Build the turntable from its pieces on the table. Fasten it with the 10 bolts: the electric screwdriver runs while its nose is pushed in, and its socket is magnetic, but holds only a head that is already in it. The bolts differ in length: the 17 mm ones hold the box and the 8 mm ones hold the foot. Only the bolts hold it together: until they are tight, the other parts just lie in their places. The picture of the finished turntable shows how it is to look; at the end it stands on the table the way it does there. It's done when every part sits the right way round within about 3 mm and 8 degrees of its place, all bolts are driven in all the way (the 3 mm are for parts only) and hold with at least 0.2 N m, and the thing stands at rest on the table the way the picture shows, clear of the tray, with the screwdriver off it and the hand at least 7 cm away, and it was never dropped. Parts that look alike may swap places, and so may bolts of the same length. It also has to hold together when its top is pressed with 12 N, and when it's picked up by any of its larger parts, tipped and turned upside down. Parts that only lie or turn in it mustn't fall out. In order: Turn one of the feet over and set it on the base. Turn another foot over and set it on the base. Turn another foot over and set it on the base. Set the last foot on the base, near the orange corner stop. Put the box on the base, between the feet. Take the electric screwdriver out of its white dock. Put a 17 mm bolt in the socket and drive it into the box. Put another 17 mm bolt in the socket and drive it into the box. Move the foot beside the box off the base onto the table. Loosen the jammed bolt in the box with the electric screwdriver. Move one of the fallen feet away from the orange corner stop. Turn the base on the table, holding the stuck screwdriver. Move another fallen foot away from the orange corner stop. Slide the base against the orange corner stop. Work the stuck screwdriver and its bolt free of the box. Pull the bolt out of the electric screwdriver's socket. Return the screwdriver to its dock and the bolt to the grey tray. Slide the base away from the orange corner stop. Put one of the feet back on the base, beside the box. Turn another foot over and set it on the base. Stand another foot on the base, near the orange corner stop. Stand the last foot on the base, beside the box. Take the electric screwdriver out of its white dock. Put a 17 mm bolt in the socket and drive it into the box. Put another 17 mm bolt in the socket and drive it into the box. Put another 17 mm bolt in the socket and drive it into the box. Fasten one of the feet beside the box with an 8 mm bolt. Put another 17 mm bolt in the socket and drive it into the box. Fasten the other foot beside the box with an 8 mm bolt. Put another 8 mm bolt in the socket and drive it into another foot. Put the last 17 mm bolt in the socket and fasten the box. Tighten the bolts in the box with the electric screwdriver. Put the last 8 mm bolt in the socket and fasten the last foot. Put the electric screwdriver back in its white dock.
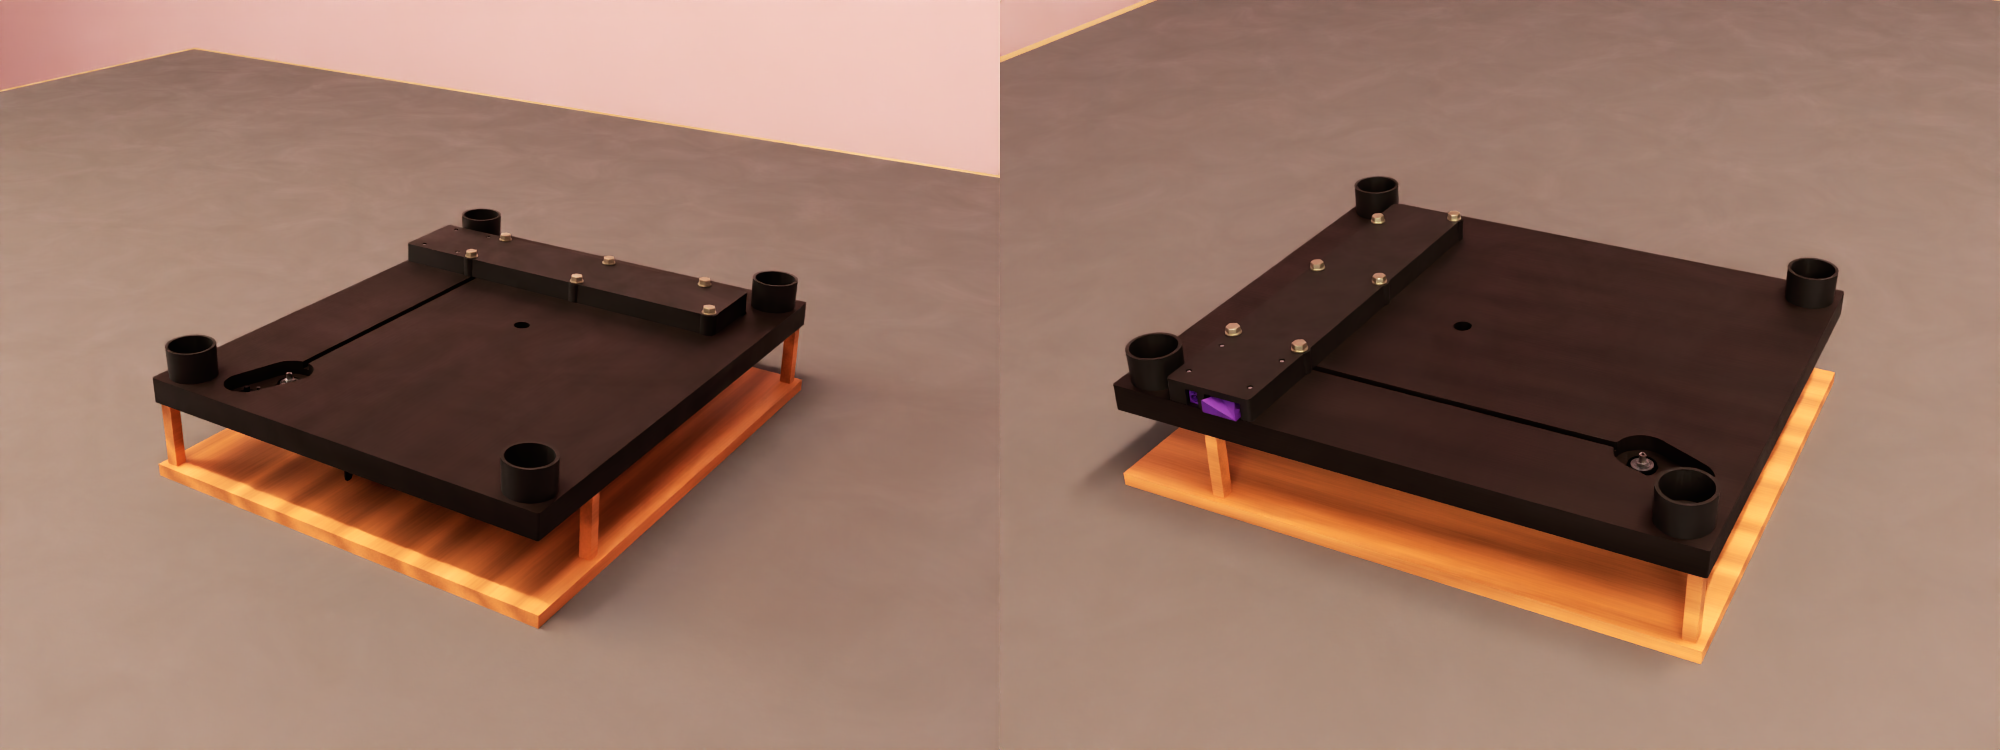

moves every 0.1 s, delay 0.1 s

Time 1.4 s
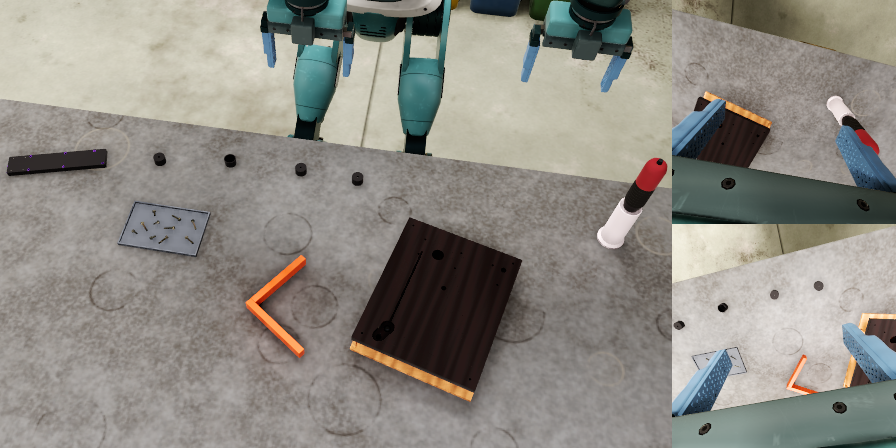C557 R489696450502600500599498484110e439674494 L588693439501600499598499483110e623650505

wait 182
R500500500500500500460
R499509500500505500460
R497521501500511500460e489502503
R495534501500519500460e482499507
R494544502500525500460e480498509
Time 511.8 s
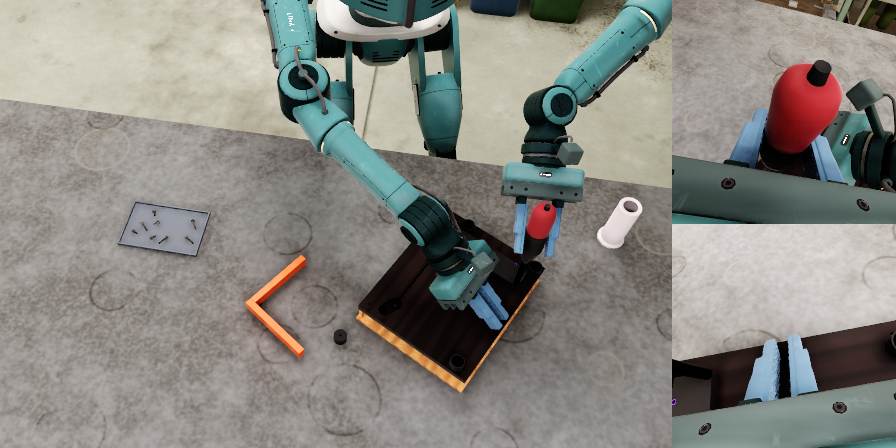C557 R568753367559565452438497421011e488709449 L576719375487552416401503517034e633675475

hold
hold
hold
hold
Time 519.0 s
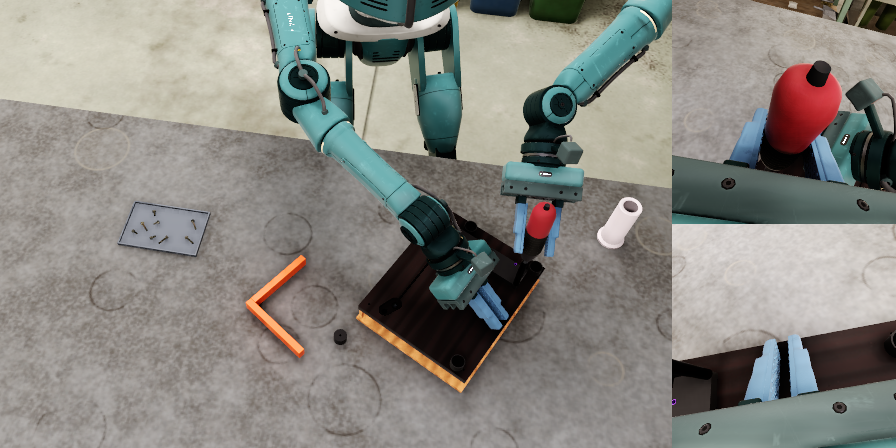C557 R568753367559565452438497421011e489709449 L576719375487552416401503517034e633675475

hold
hold
L499497500500500501500
L498498501499500500500
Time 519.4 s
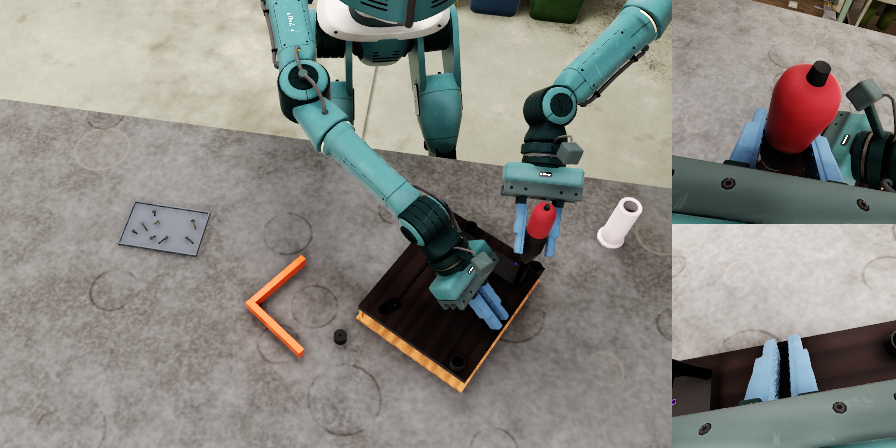C557 R568753367559565452438497421011e488709449 L576719375487552416401503517034e633675475

hold
hold
hold
hold
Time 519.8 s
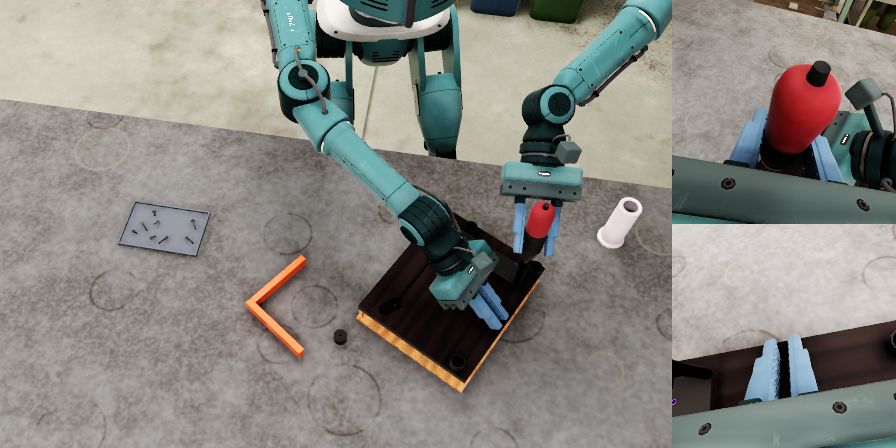C557 R568753367559565452438497421011e488709449 L575719376488552415401504516034e633675475

hold
hold
hold
hold
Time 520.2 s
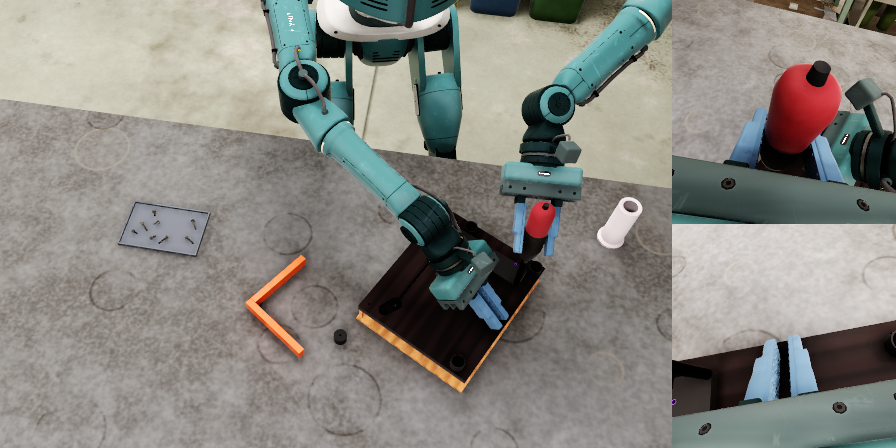C557 R568753367559565452438497421011e488709449 L575719376488552415401504517034e633675475

hold
hold
hold
hold
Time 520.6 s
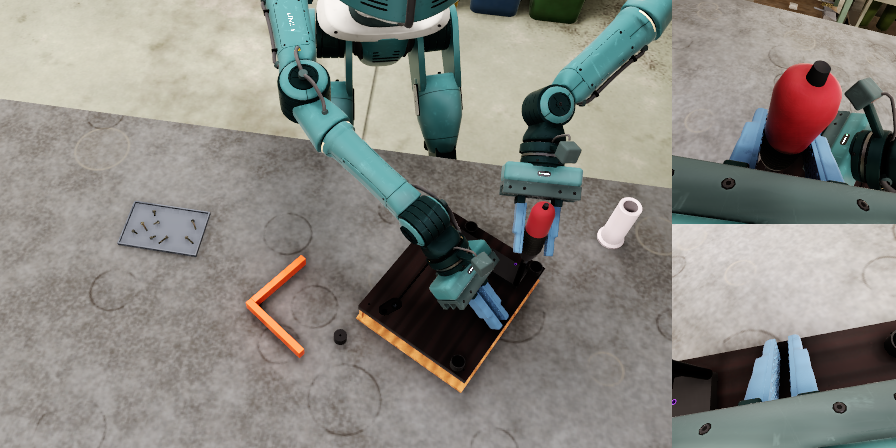C557 R568753367559565452438497421011e488709449 L575719376488552415401504517034e633675475

hold
hold
hold
hold
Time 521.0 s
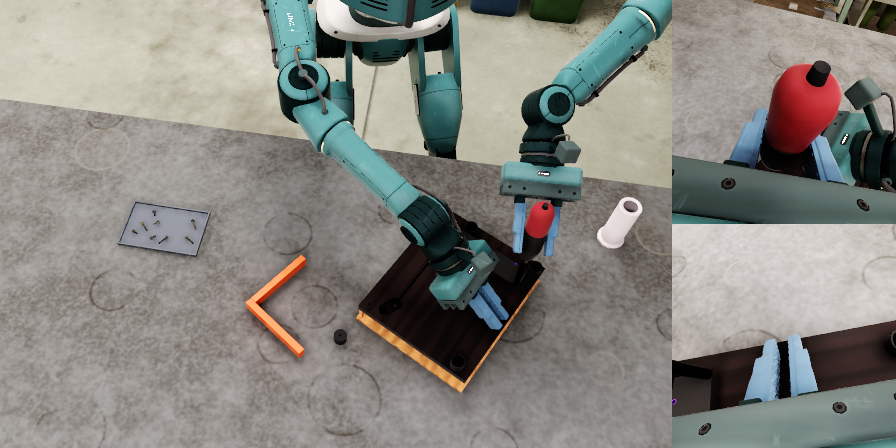C557 R568753367559565452438497421011e488709449 L575719376488552415401504517034e633675475

L498498500499500500500
L498499500
hold
L498499500
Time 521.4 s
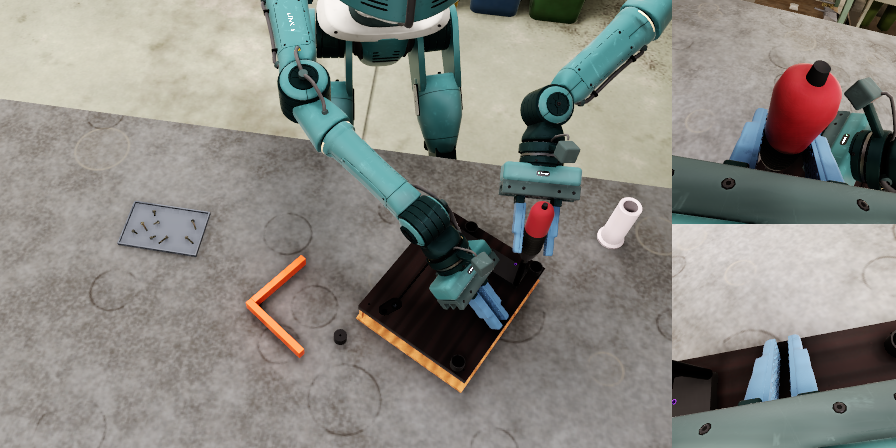C557 R568753367559565452438497421011e489709449 L575719376488551415401504516034e632675475

hold
hold
hold
hold
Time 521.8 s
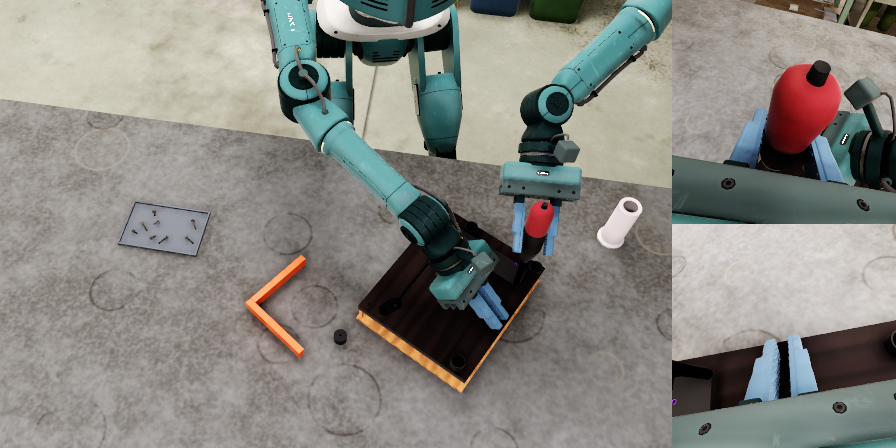C557 R568753367559565452438497421011e489709449 L575719376488551415401504516034e632675475

hold
L498499500
hold
hold
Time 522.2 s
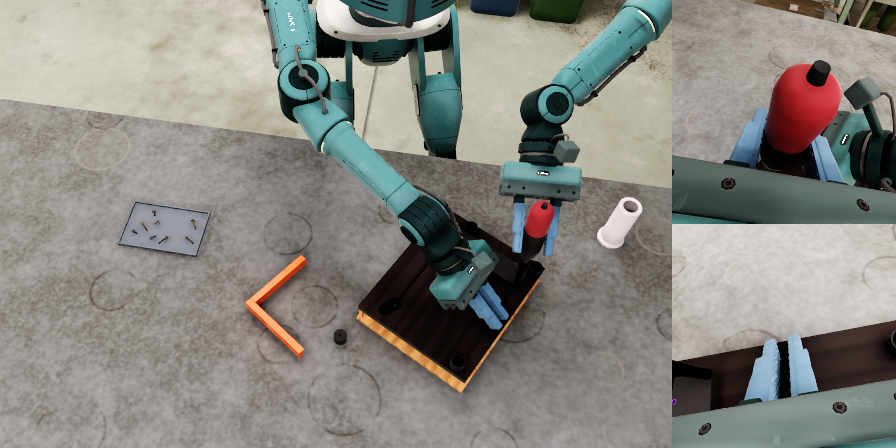C557 R568753367559565452438497421011e488709449 L575718376488551415401504516034e632675475

hold
hold
R498516502
L497500501
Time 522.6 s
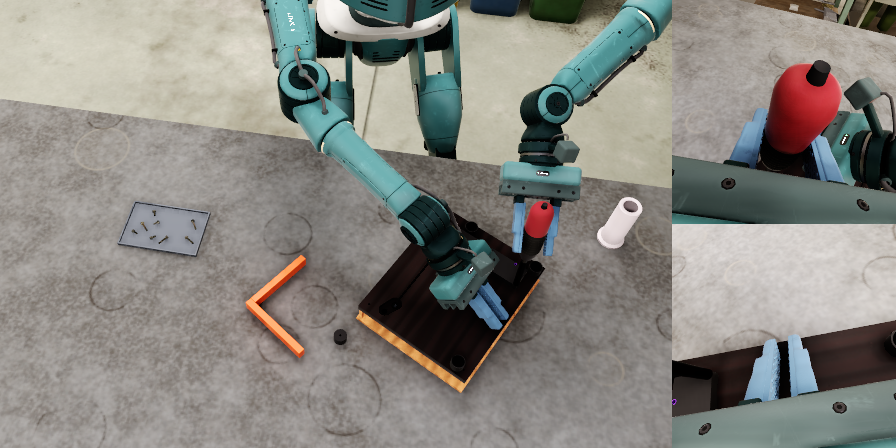C557 R568753367559565452438497421011e488709449 L575718376488551415401504516034e632675475

R497517502 L497500501499500500500
L496500501
hold
hold
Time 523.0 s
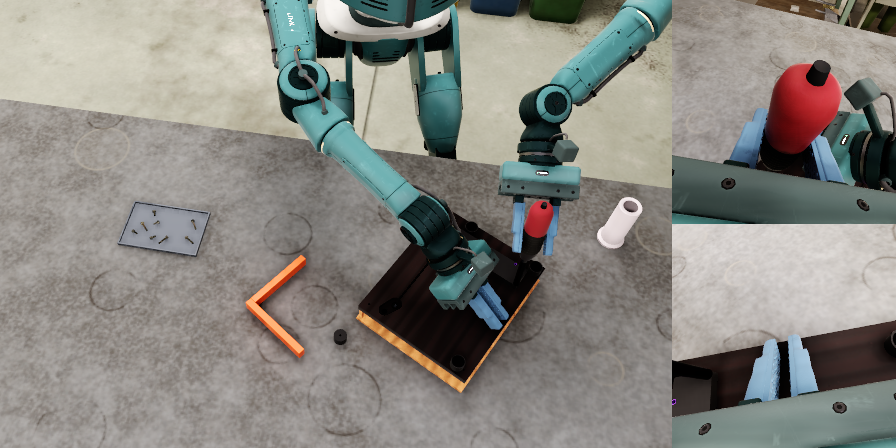C557 R568753367559565452438497421011e488709449 L575718376489551415401505516034e632675475

L496500500500501500500
hold
hold
hold
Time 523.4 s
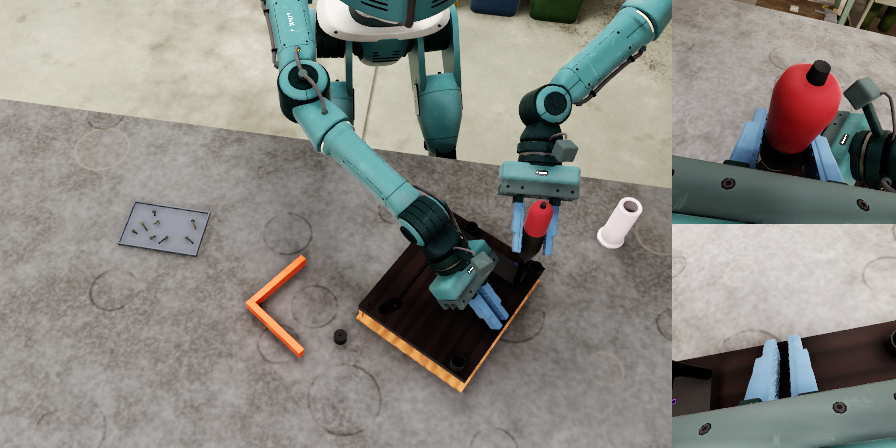C557 R568753367559565451438497421011e488710449 L575718376489551415401505516034e632675475

hold
hold
hold
hold
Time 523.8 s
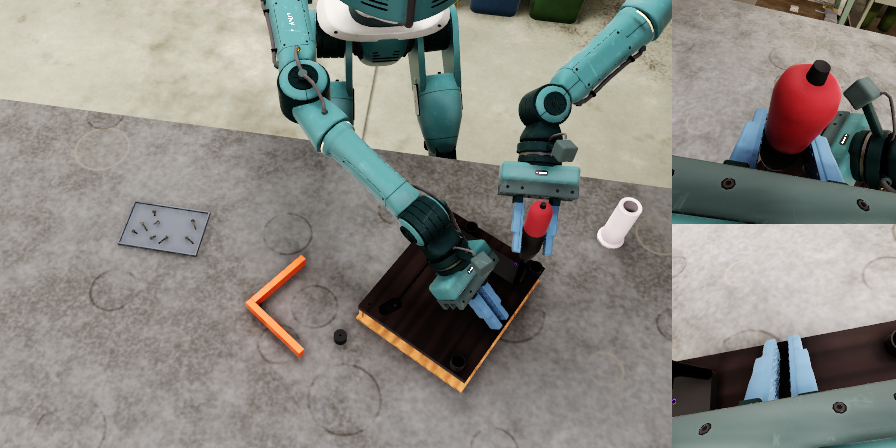C557 R568753367559565451438497421011e488710449 L575718376489551415401505516034e632675475

hold
hold
L496500500
L495500500
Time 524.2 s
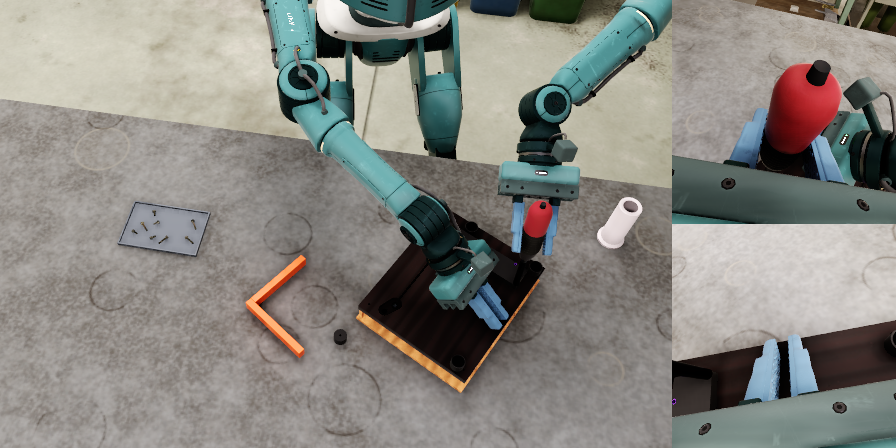C557 R568753367559565452438497421011e488710449 L575718376489551415401505516034e632675475

L495501500501501499500
L494501500
hold
hold
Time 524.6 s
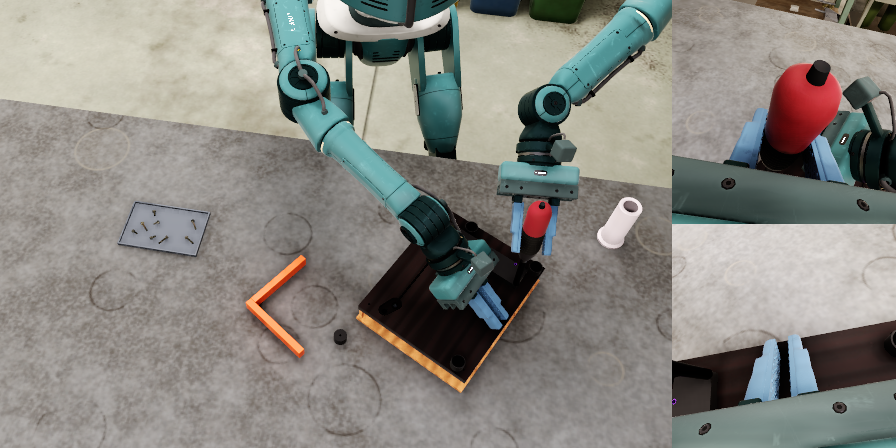C557 R568753367559565451438497421011e488710449 L575718376489551415401506516034e632675475

hold
hold
hold
hold
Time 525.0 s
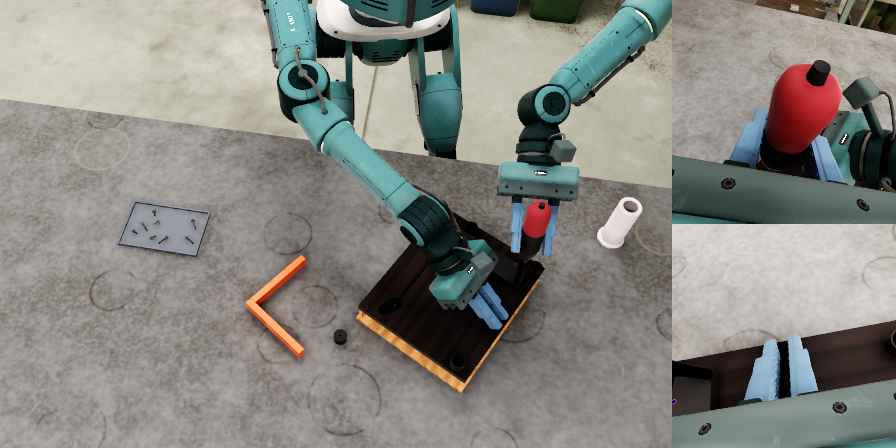C557 R568753367559565451438497421011e488710449 L575718376489551415401506516034e632675475

hold
hold
hold
hold
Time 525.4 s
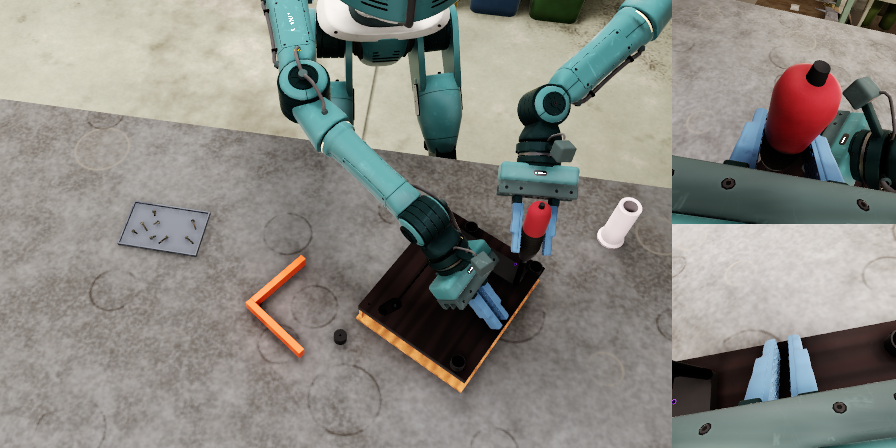C557 R568753367559565451438497421011e488710449 L575718376489551415402506516034e632675475

hold
R498518502
R498520502 L494501501
L493501501499500500500e497497499
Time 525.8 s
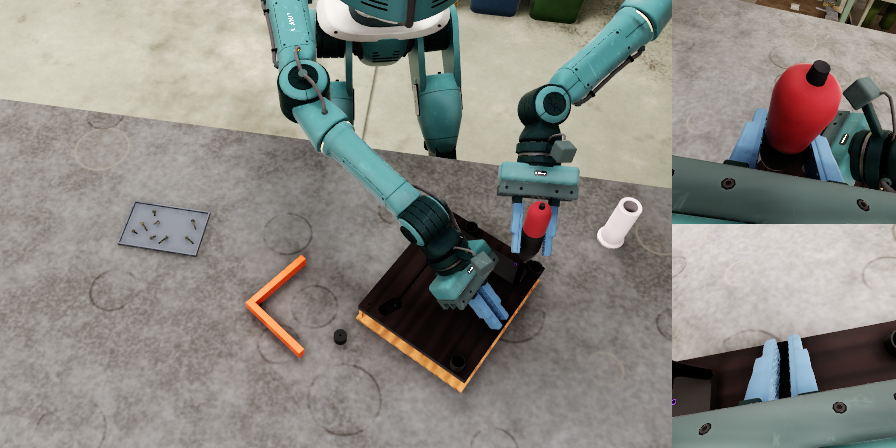C557 R568753367559565451438497421011e488710449 L575718376489552415401506516034e632675475

R497521503
L492501501
hold
hold
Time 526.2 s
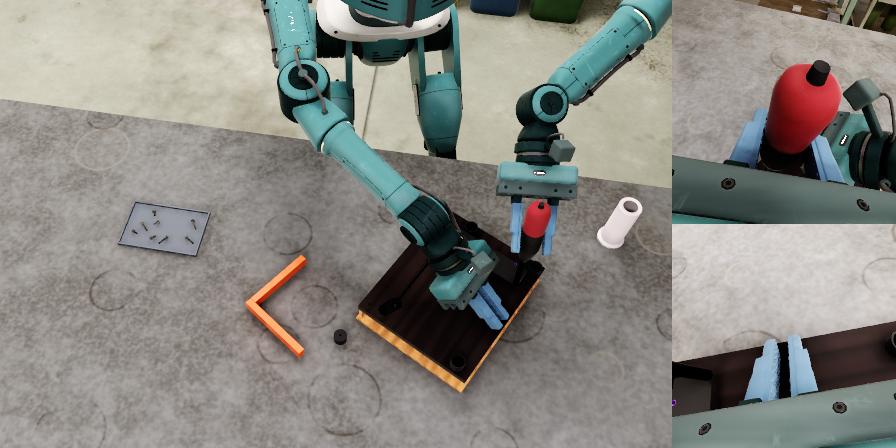C557 R568753367559564451438497421011e488710449 L575718376490551415401506515034e631674474

hold
hold
hold
hold
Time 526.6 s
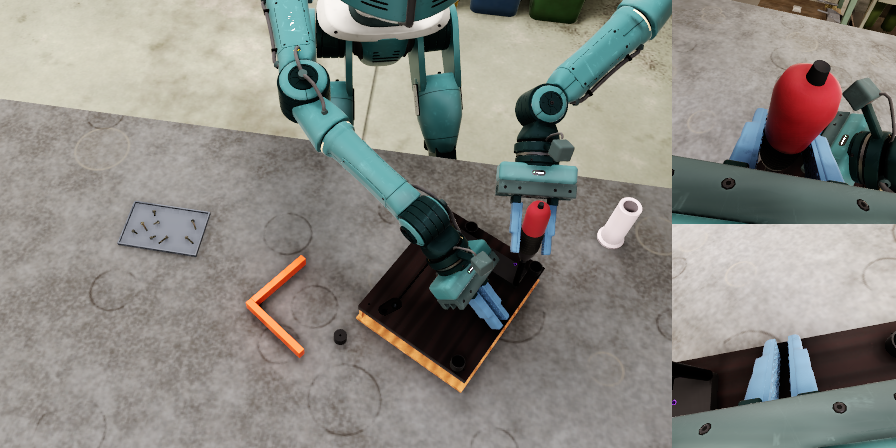C557 R568753367559564451438497421011e488710449 L575718376490551414401506515034e631674474

hold
hold
hold
hold
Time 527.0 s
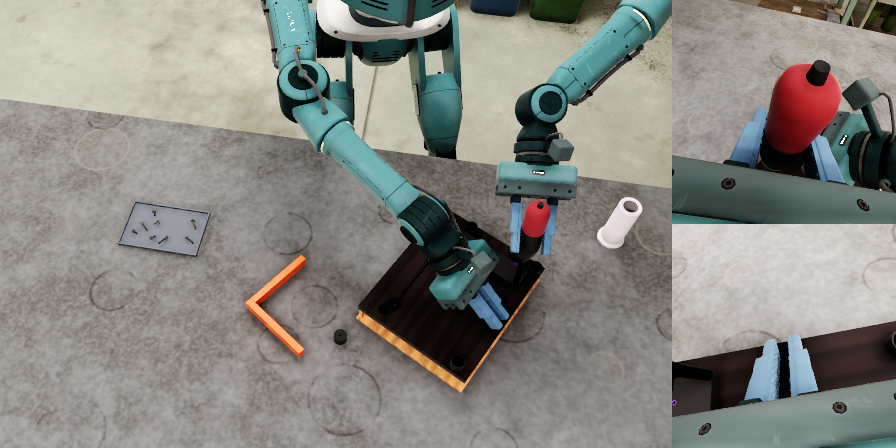C557 R568753367559564451438497421011e488710449 L574718376490551414401507515034e631674474

hold
R497523502 L492501501
R497524502
L491502502501502500500
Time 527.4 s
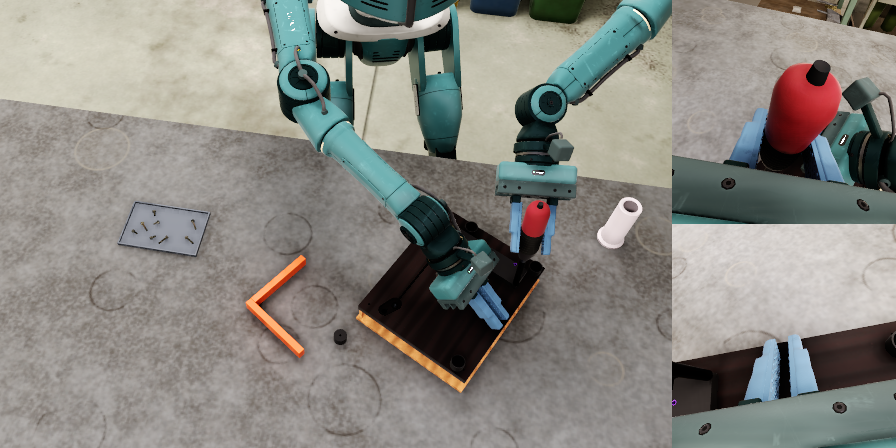C557 R568753366559564451438497421011e488710449 L574718376491551414401507515034e631674474

hold
hold
L491502501502501501500
hold
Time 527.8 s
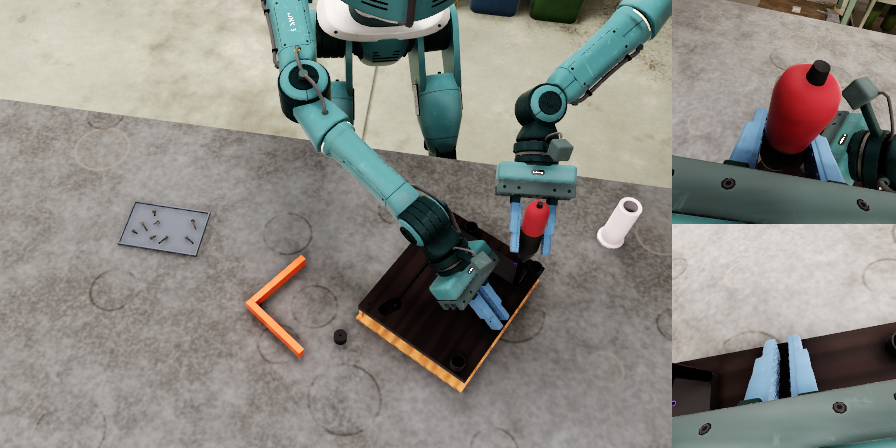C557 R568753366559564451438497421011e488710449 L574718376490551414401507515034e631674474

hold
L492502502
hold
hold
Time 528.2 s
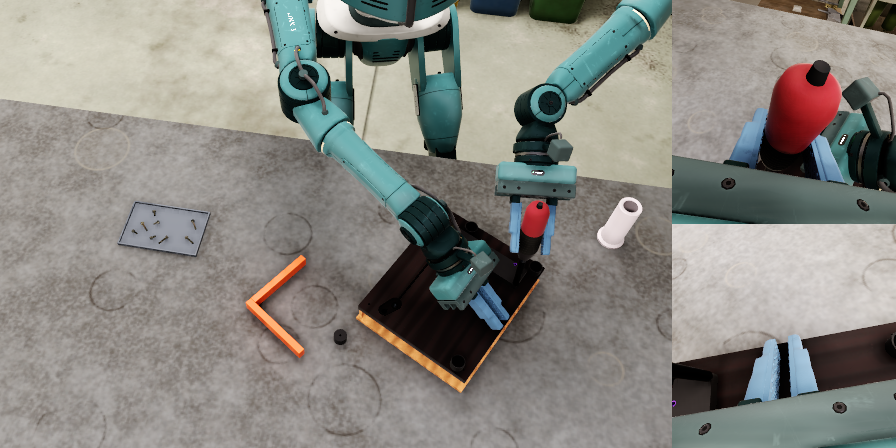C557 R568753366559564451438497421011e488710449 L574718376491551414401507515034e631674474

hold
hold
hold
hold
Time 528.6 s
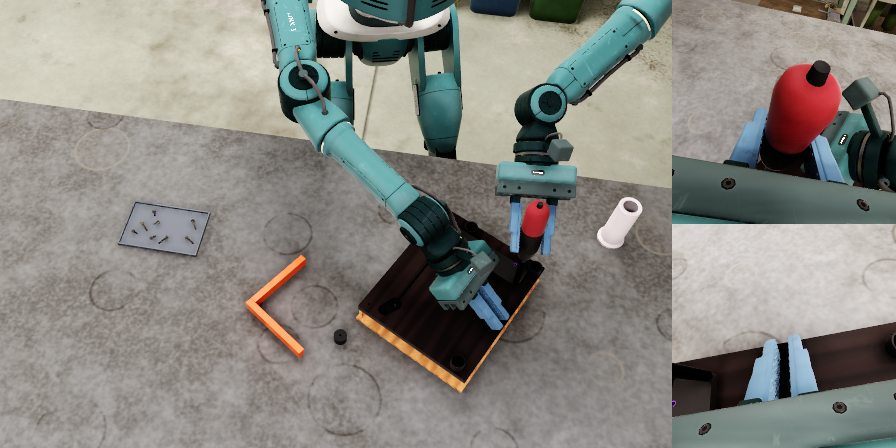C557 R568753366559564451438497421011e488710449 L574718376491551414401507515034e631674474

R497525503 L491502502501502500500
R497526503 L490501502
hold
L490501502501501499500
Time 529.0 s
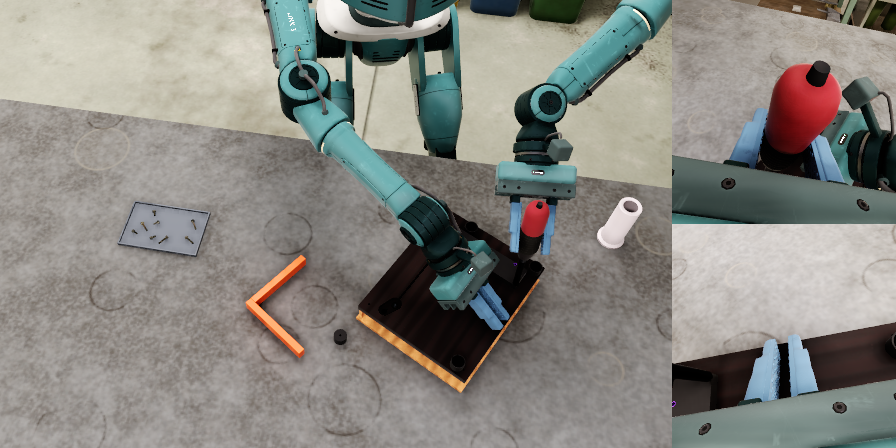C557 R568753366559564451438497421011e489710449 L574718376491551415401507515034e631674474

hold
hold
hold
hold
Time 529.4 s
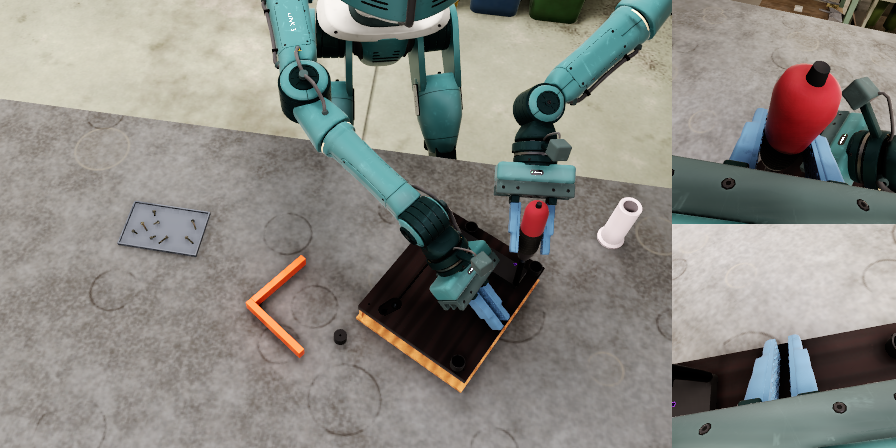C557 R568753366559564451438497421011e489710449 L574718376491551414401508514034e630674474

hold
hold
hold
hold
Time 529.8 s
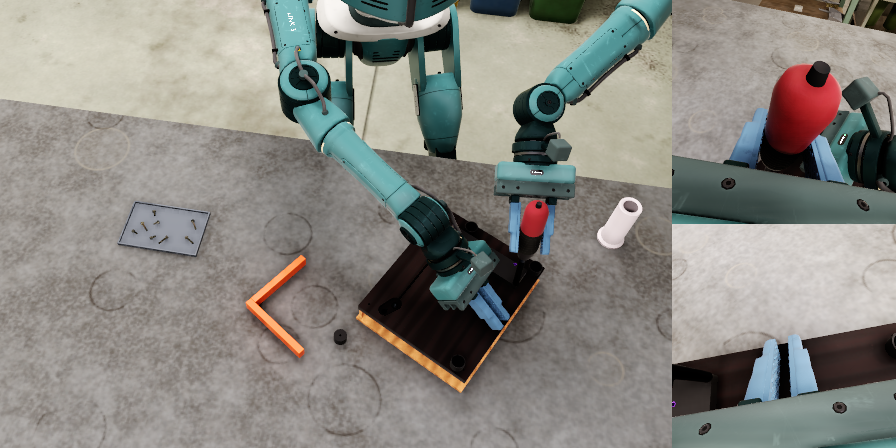C557 R568753366559564451438497421011e488710449 L574718376491551415401508515034e630674474

hold
hold
L490501502
hold
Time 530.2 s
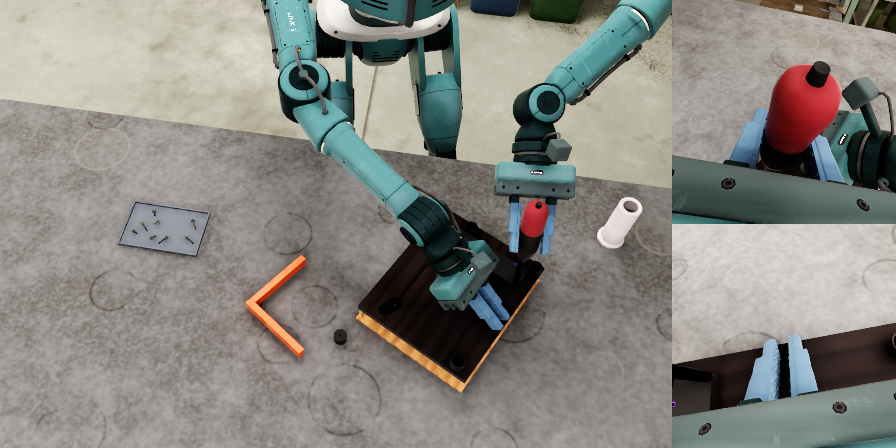C557 R568753366559564451438497421011e489710449 L574718376491551415401508515034e630674474

L489501502
L488501502500502499500
hold
L488501502
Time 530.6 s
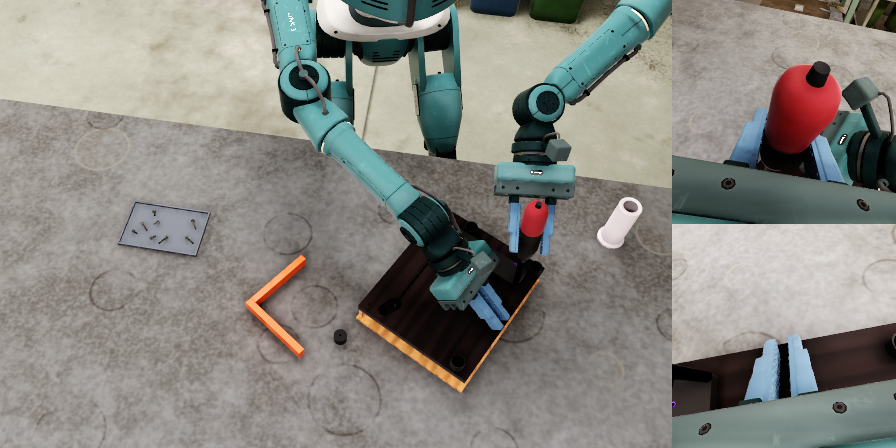C557 R568753366559564451438497421011e489710449 L574718376492551415401508514034e630674474

hold
R496526504
hold
hold
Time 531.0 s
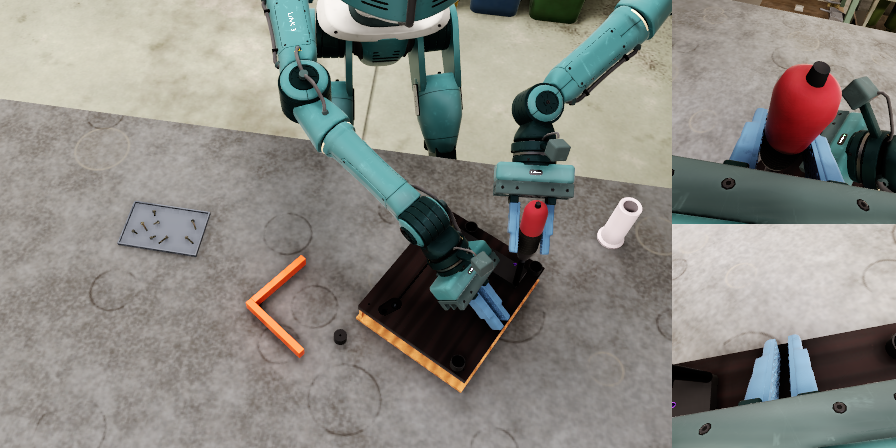C557 R568753366560563451438497421011e488710449 L574718376492551415401508514034e630674474

hold
hold
hold
hold
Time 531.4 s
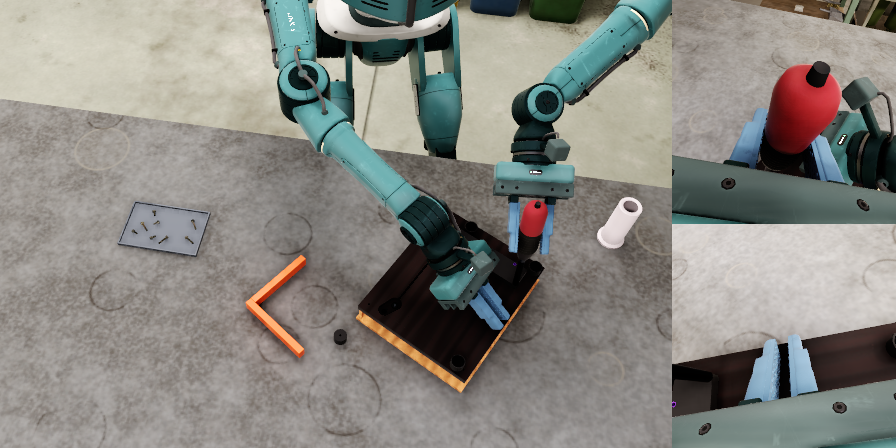C557 R568753366560563451438497421011e488710449 L574718376492551415401508514034e630674474

hold
hold
R496527503
R496529503 L488501501501502499500
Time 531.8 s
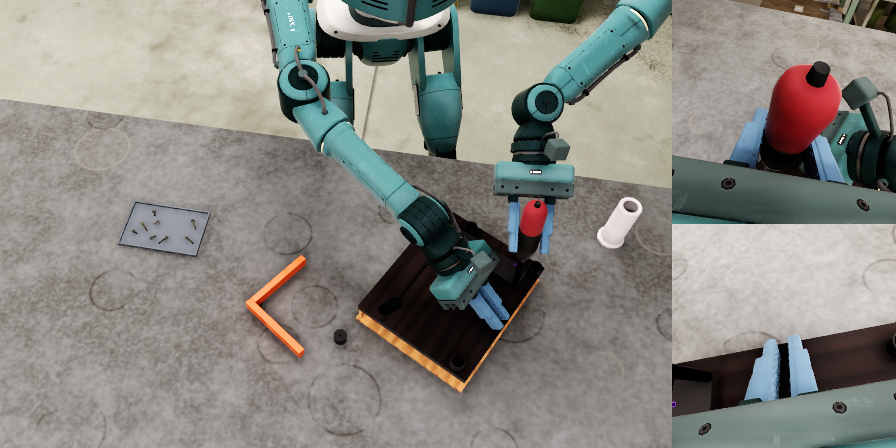C557 R568753367560563451438497421011e488710449 L574718376492551414401508514034e630674474

L487501501502502499500
hold
hold
hold
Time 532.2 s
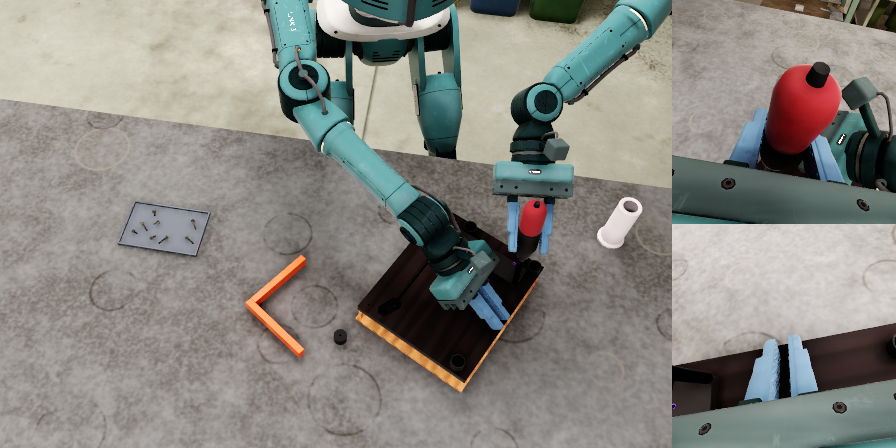C557 R568753366560563451438497421011e488710449 L574718376492551415401508514034e630674474

hold
hold
hold
hold
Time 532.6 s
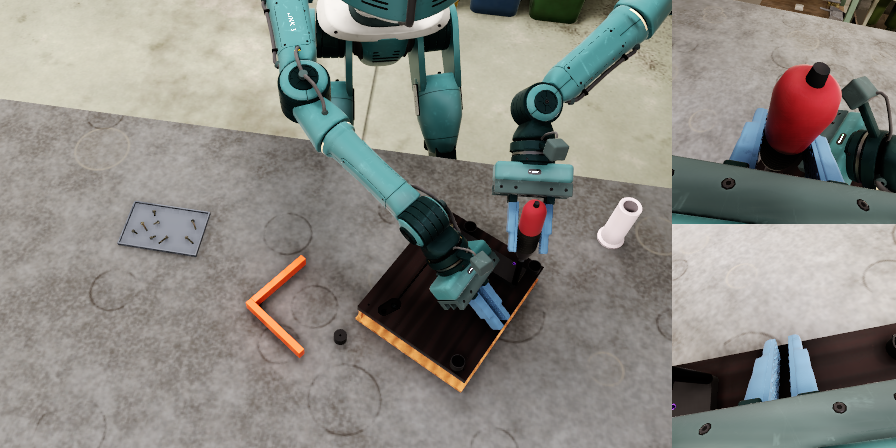C557 R568753366560563451438497421011e488710449 L574718376492552415401508514034e630674474

hold
hold
hold
L488501501
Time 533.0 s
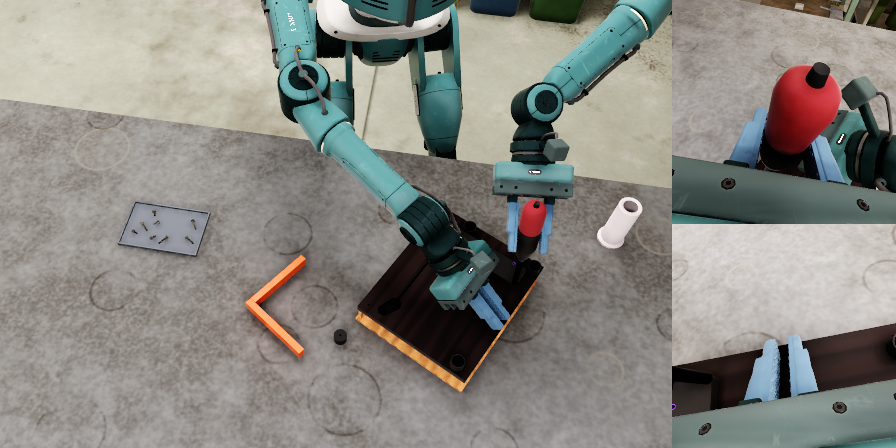C557 R568753366560563451438497421011e488710449 L574718376492552415401508514034e629673474

hold
hold
hold
hold
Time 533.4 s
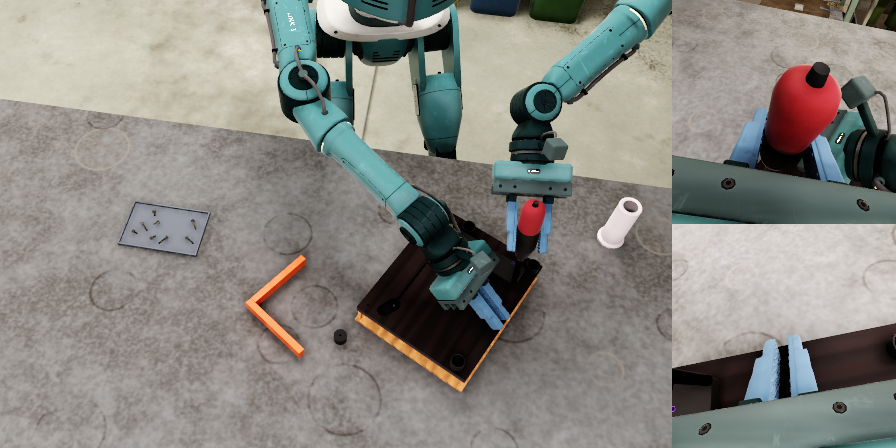C557 R568753366560563450438497421011e488710449 L573718377492552415401508515034e629673474

hold
hold
hold
hold
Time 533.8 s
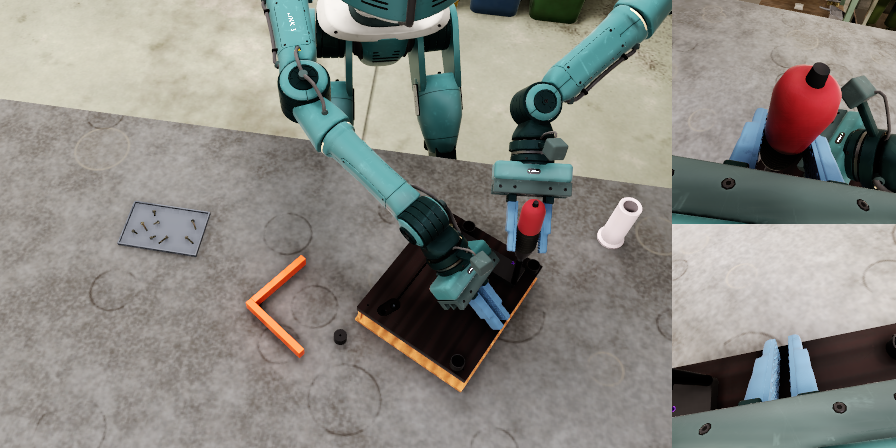C557 R568753366560563450438497421011e488710449 L573718377492552415401508515034e629673474

hold
hold
hold
hold
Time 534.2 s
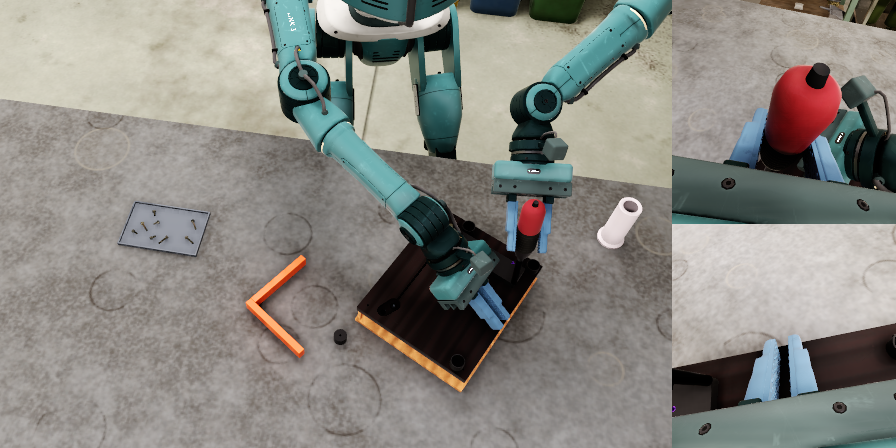C557 R568753366560563450438497421011e488710449 L573718377492552415401508515034e629673474

hold
hold
hold
hold
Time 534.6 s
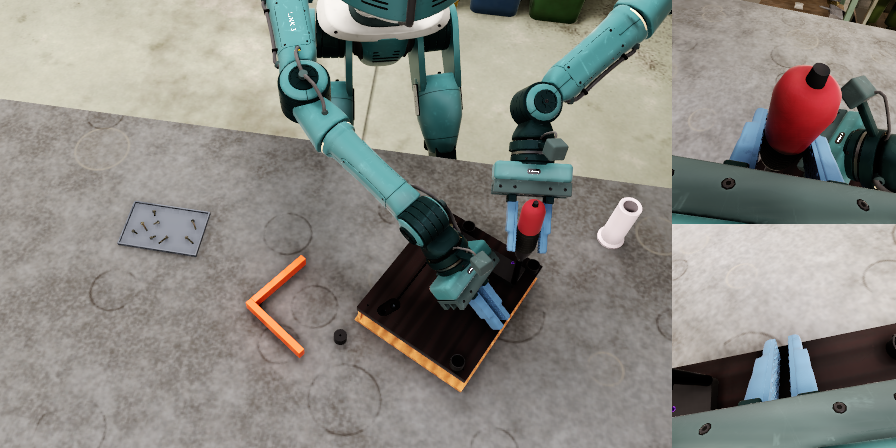C557 R568753366560563450438497421011e488710449 L573718377492552415401508515034e629673474

hold
hold
hold
hold
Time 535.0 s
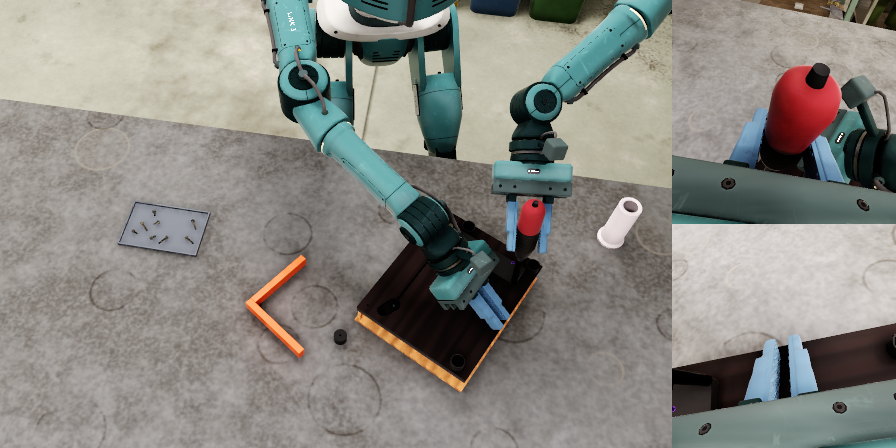C557 R568753366560563450438497421011e488710449 L573718377492552415401508515034e629673474

hold
hold
hold
hold
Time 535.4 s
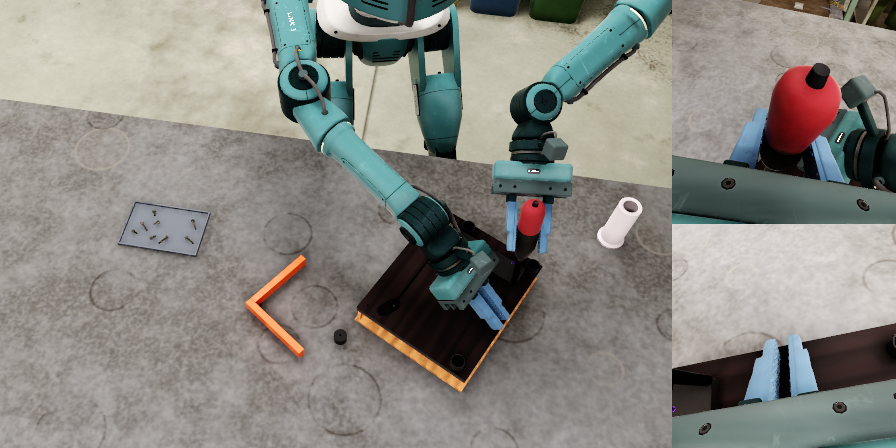C557 R568753366560563450438497421011e488710449 L573718377492552415401508515034e629673474

hold
hold
hold
hold
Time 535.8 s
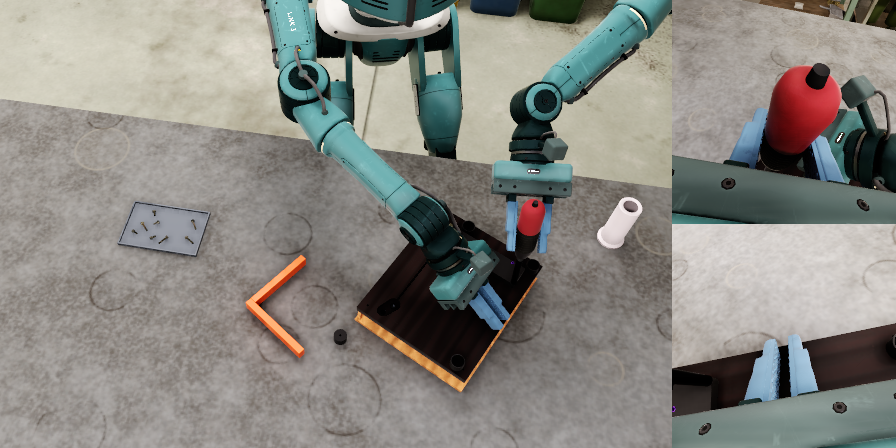C557 R568753366560563450438497421011e488710449 L573718377492552415401508515034e629673474

hold
hold
hold
hold
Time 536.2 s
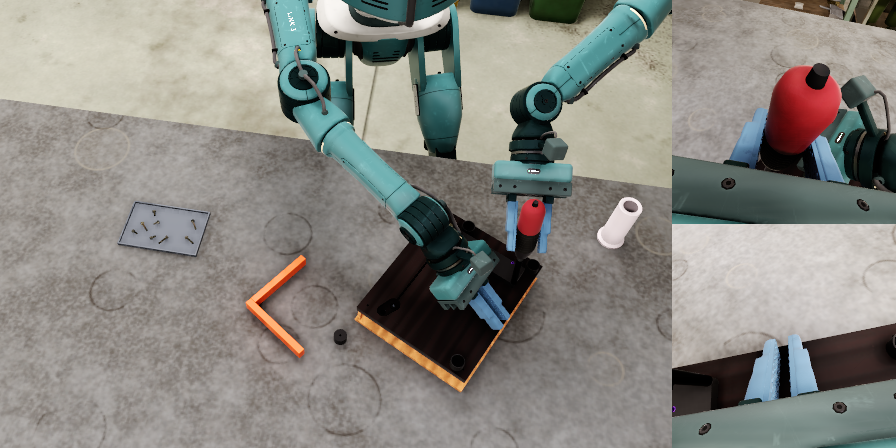C557 R568753366560563450438497421011e488710449 L573718377492552415401508515034e629673474

hold
hold
hold
hold
